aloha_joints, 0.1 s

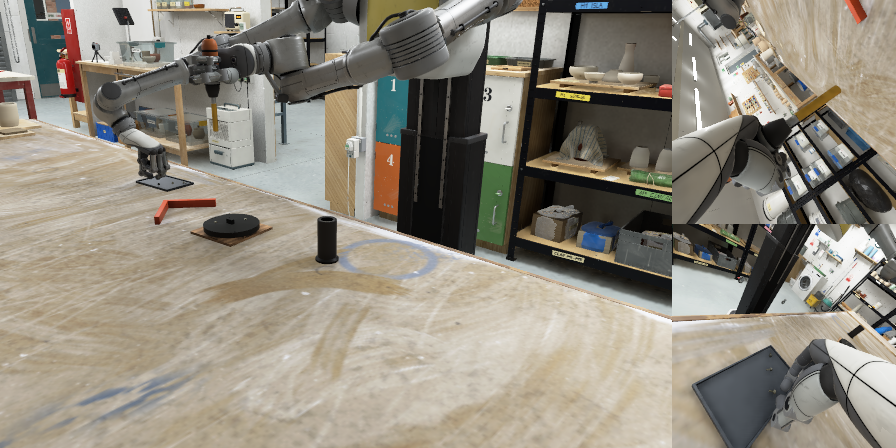R joints 39 54 -38 47 100 -98 -126, 535 -553 25, 0 1 -100, -43 90 1, 0, tips 18 39 122, 19 63 124, 7 47 80, -11 43 71. L joints 73 23 -90 103 -17 -81 15, 682 -83 349, 92 38 -7, -37 93 5, 0, tips 22 -64 115, 22 -41 73, 6 -40 72, -10 -37 66. Torso joints 782. Base. Camera 1307 857 457, -69 -63 -35, -67 74 1
[1.269, 0.407, -1.571, 1.802, -0.293, -1.418, 0.254, 0.00, 0.022, -0.064, 0.115, 0.022, -0.041, 0.073, 0.006, -0.040, 0.072, -0.010, -0.037, 0.066, 0.673, 0.948, -0.657, 0.812, 1.744, -1.704, -2.205, 0.00, 0.018, 0.039, 0.122, 0.019, 0.063, 0.124, 0.007, 0.047, 0.080, -0.011, 0.043, 0.071, 0.782, 0.000, 0.000, 0.000]

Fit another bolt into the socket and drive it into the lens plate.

[1.269, 0.408, -1.568, 1.804, -0.288, -1.417, 0.254, 0.00, 0.024, -0.071, 0.111, 0.022, -0.049, 0.060, 0.005, -0.049, 0.063, -0.011, -0.045, 0.059, 0.643, 0.958, -0.655, 0.850, 1.745, -1.698, -2.214, 0.00, 0.018, 0.039, 0.122, 0.019, 0.063, 0.124, 0.007, 0.047, 0.080, -0.011, 0.043, 0.071, 0.783, 0.000, 0.000, 0.000]
